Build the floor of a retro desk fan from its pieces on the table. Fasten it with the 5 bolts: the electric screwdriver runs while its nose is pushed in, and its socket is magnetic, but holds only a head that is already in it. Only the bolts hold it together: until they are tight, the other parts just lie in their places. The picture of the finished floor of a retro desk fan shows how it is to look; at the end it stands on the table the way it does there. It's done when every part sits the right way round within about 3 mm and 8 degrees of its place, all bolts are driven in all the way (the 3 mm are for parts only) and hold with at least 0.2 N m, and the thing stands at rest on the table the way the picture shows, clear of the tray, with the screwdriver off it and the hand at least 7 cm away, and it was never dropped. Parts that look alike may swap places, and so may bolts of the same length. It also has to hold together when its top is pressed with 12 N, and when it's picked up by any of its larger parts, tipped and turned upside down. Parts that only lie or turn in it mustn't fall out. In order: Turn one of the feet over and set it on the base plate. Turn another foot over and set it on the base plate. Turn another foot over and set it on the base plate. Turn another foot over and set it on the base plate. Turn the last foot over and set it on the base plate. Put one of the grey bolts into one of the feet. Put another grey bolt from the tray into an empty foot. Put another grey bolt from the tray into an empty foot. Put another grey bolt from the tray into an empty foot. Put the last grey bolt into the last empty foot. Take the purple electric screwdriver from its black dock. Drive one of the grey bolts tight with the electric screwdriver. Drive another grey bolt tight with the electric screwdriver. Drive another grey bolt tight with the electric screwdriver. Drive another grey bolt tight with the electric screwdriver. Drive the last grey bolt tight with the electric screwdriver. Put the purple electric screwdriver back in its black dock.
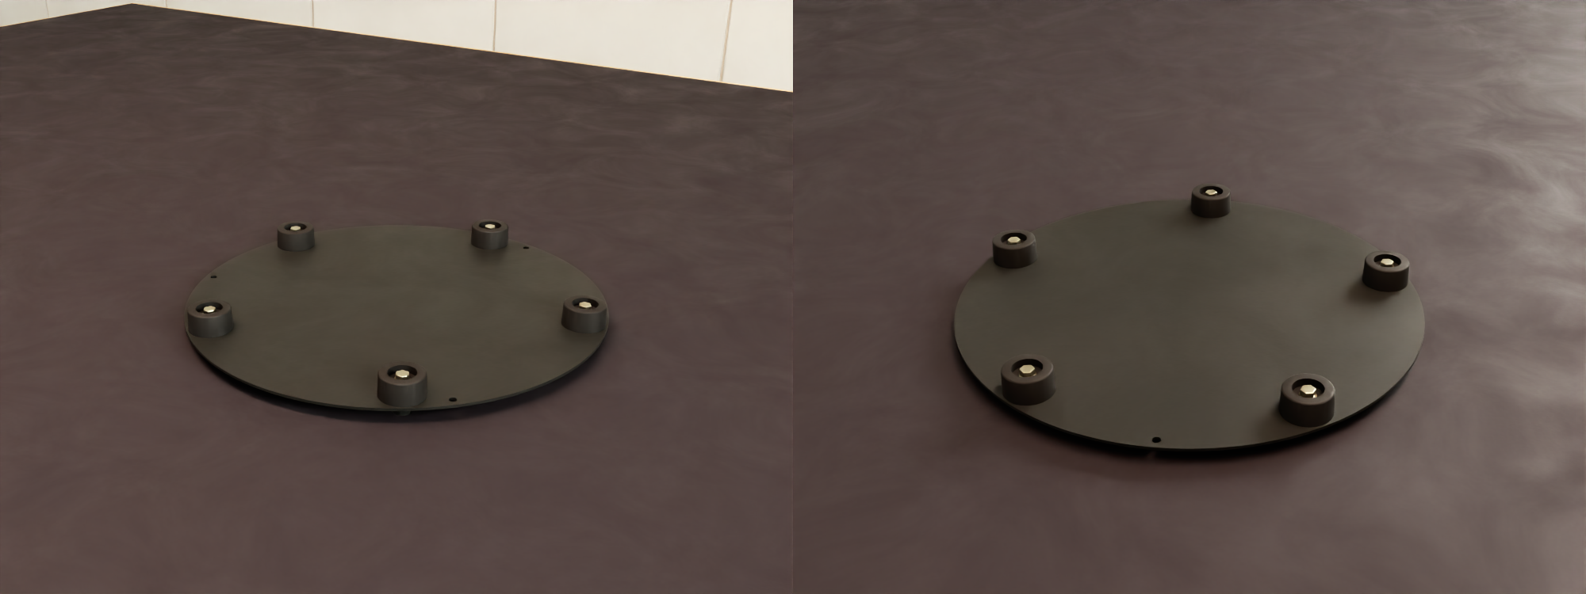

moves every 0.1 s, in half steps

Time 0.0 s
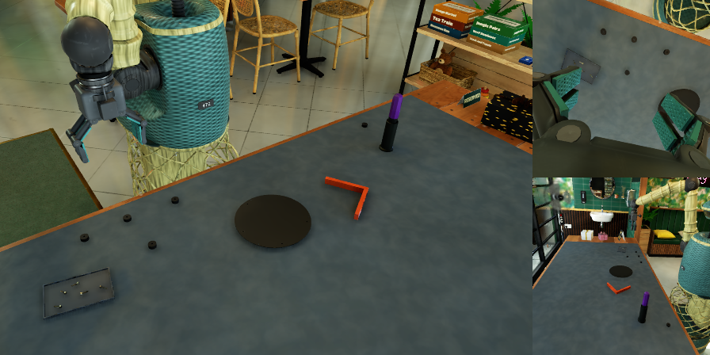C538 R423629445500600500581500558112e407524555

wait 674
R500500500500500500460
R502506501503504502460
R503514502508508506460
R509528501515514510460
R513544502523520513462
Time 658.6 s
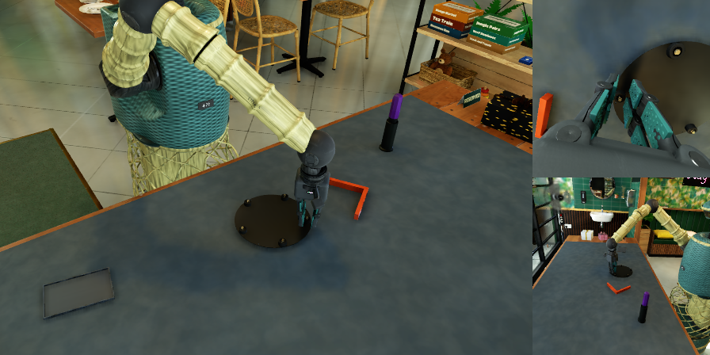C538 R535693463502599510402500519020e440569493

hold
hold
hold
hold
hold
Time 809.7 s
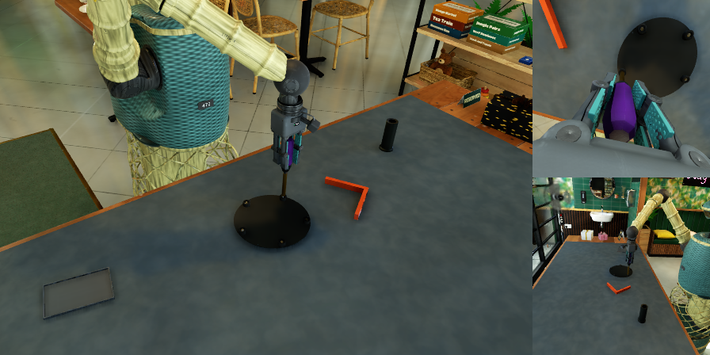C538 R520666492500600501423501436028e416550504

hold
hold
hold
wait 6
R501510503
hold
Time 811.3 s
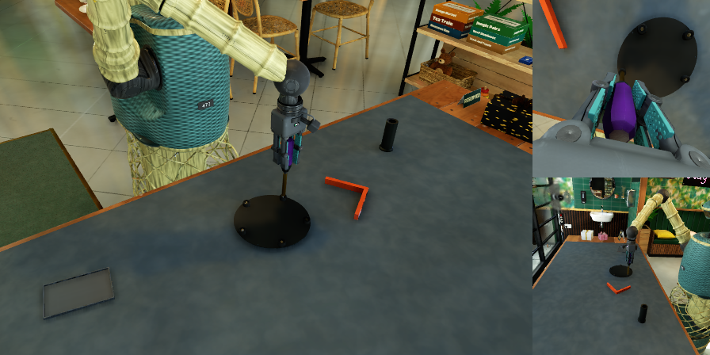C538 R520666492500600502423501436028e416550504

hold
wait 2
R501510503
hold
hold
R500508500
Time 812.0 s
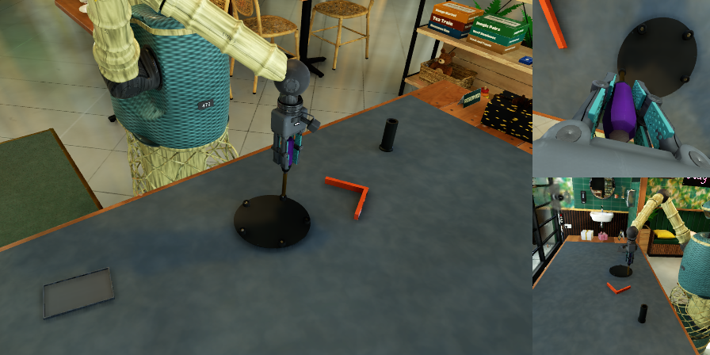C538 R520666492500600501423501436028e416549505

hold
hold
hold
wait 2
R499510502
hold
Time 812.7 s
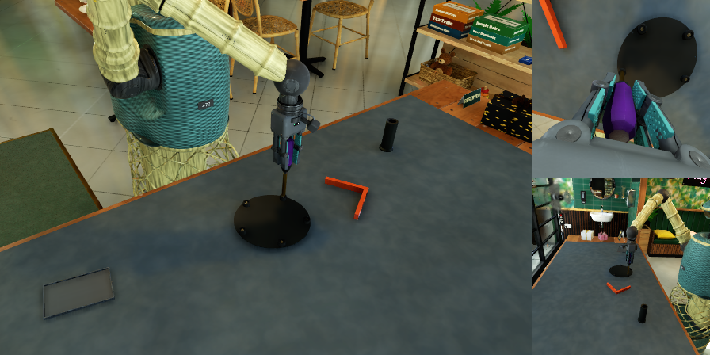C538 R520666492501600501423501436028e416550504

hold
hold
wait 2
R502510501
Re491524467
hold
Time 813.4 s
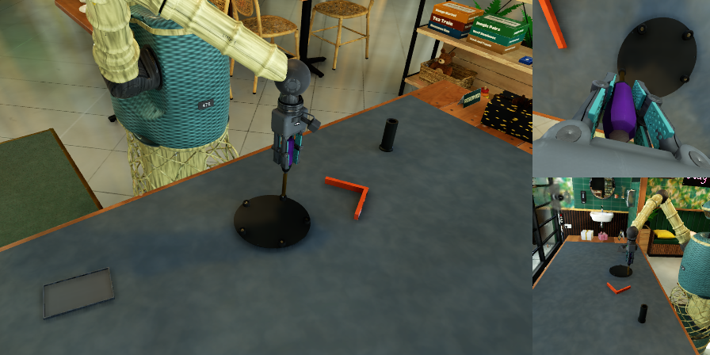C538 R520666492500600501423500436028e415551502

hold
R500508500
R500504500
hold
R500504500
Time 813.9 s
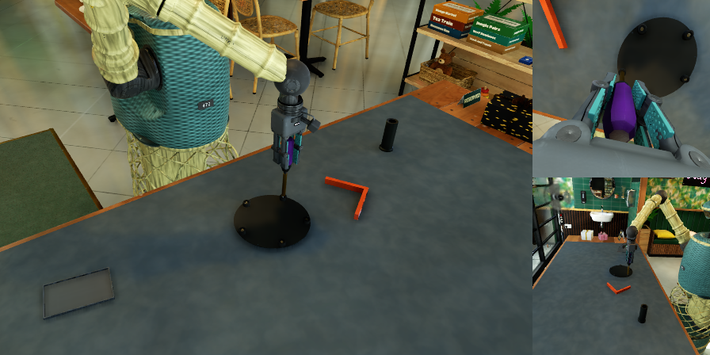C538 R520666492500600502423502436028e414552501

R500502500500500500500
hold
R500504500
R500502500
hold
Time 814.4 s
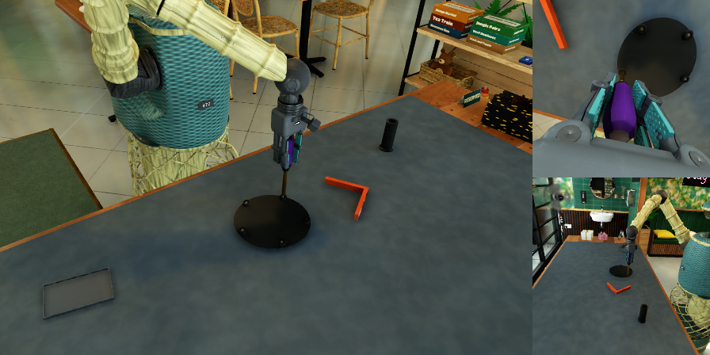C538 R520665492500600502423501436028e414552501

hold
R500502500
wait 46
R499502502
hold
R499500502499500497500
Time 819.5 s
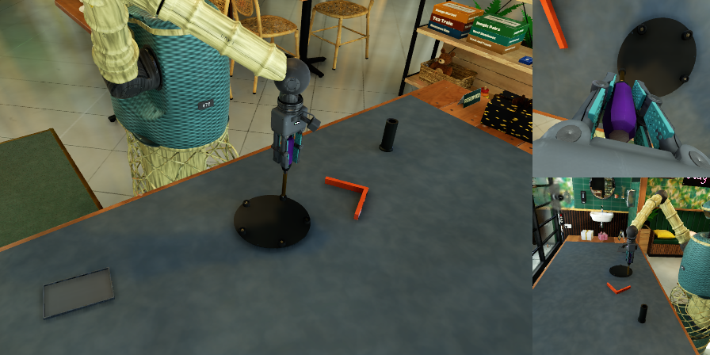C538 R520665492500600502423501436028e414552501

hold
R500500500500500500500
hold
hold
hold
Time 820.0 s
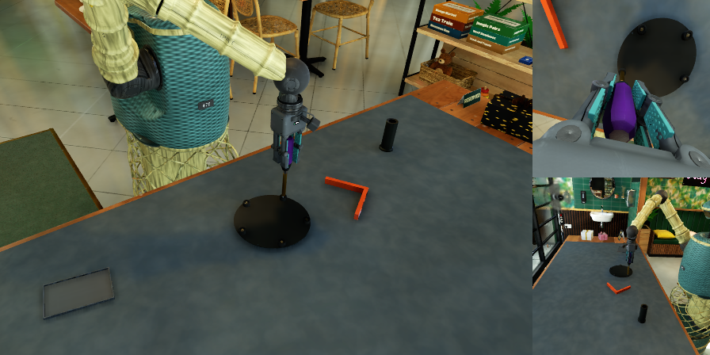C538 R520665492501600501423501436028e413552501

hold
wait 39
R500500500498500499500
hold
hold
hold
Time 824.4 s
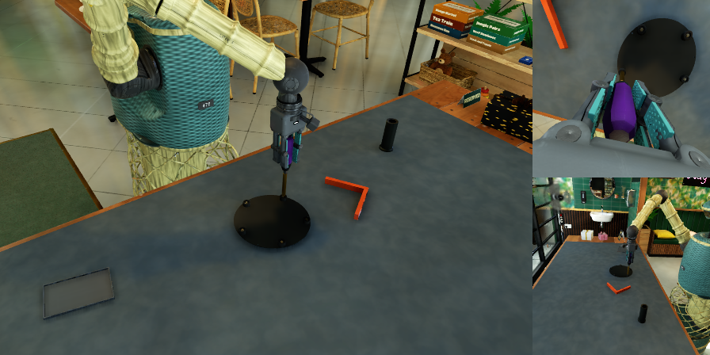C538 R520665492501600501423502436028e413551501

R502502501
hold
hold
hold
hold
hold
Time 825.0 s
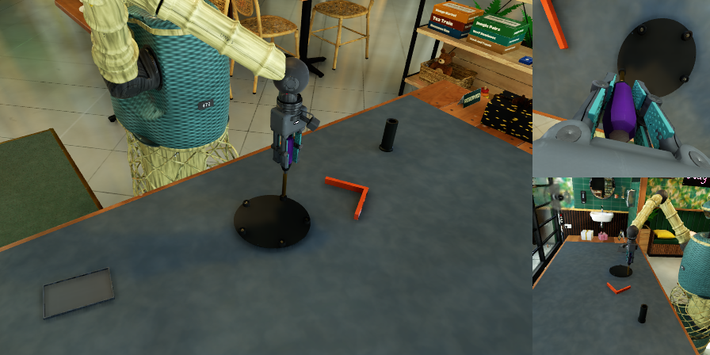C538 R520665492501600501423501436028e413551501

hold
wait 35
R501500498
R501500498500500500500
hold
hold
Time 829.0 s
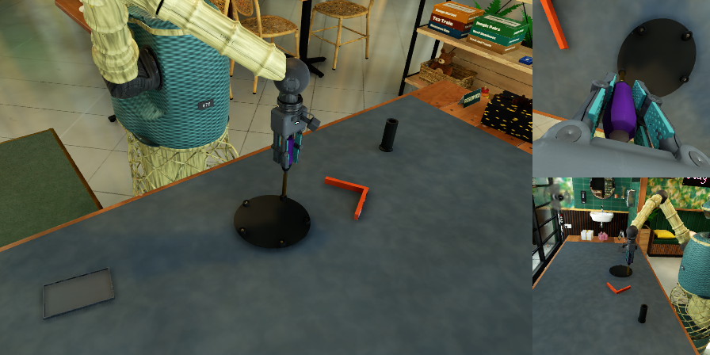C538 R520665492501600501423502436028e413552501

hold
hold
hold
hold
hold
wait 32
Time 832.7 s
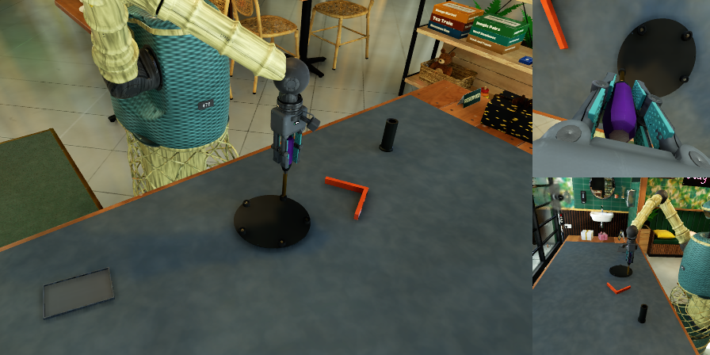C538 R520665492501600501423502436028e413552501

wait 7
R500502500
R500504500
R499506502
R499508502
hold
hold
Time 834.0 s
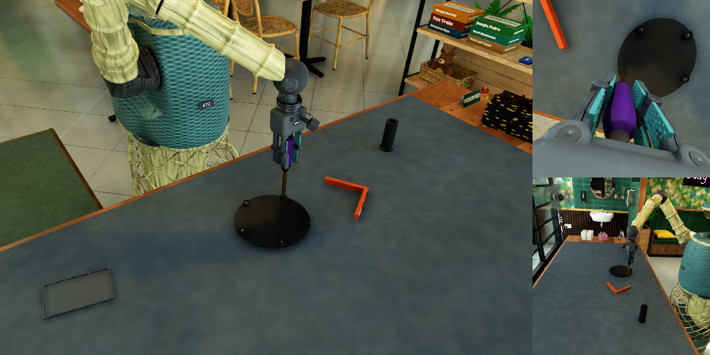C538 R520665492501600501423502436028e413551501

R501506498
R500508500
hold
hold
R500508500
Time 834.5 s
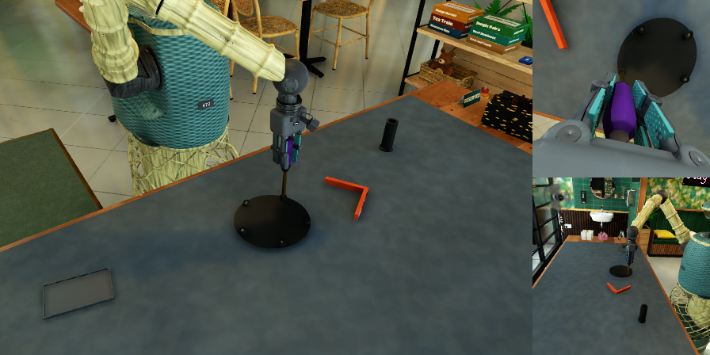C538 R520666492501600501423502436028e413552501

hold
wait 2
R503508499
hold
hold
R500508500
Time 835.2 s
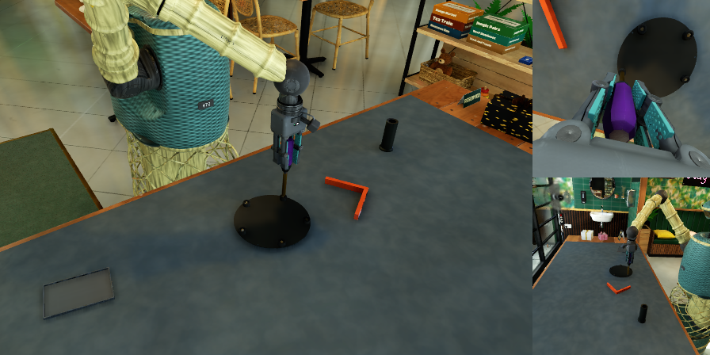C538 R520666492501600501423501436028e414552501

hold
hold
hold
R500510500
hold
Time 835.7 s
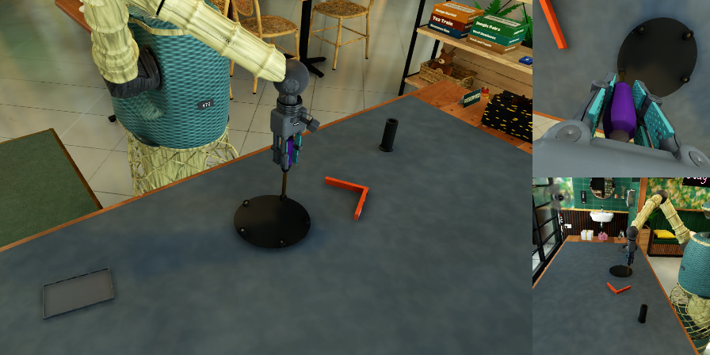C538 R520666492501600501423501436028e414552501

R500508500
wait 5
R500510500
hold
hold
R501508498
hold
hold
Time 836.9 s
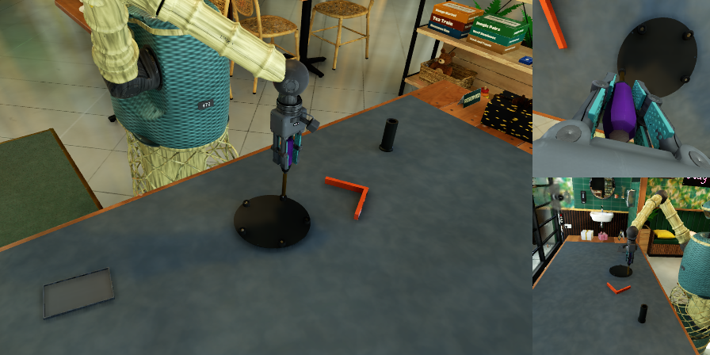C538 R520666492501600501423502436028e414552501

hold
hold
R500510500
hold
hold
R500508500
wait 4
R503510499
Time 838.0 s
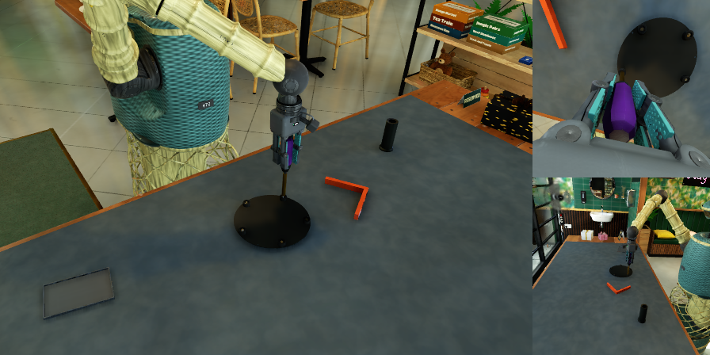C538 R520666492501600501423502436028e414552501

hold
R500508500
hold
R500510500
hold
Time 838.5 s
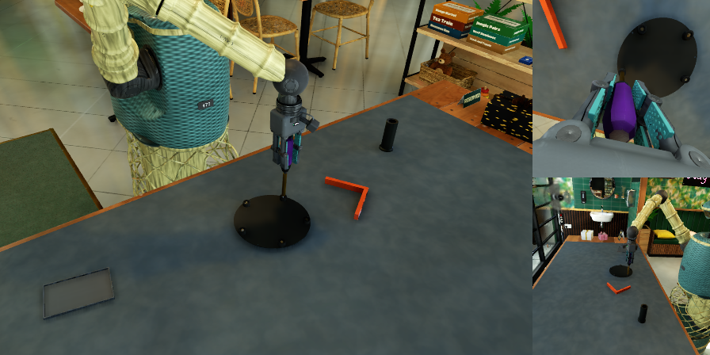C538 R520666492501600501423501436028e414552501

hold
R500508500
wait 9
R500510500
hold
hold
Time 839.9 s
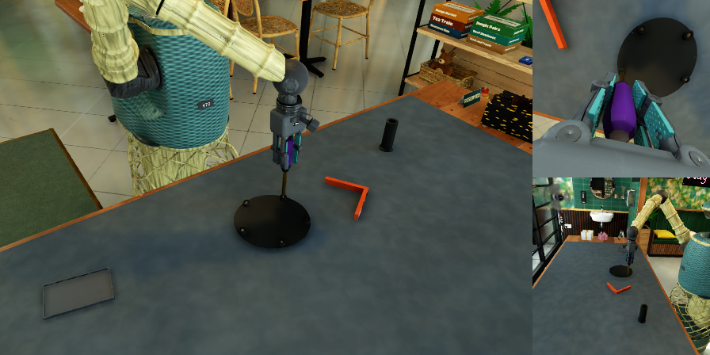C538 R520666492501600501423502436028e414552501

R500508500
hold
hold
hold
R500510500
hold
hold
R500508500
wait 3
R502510501
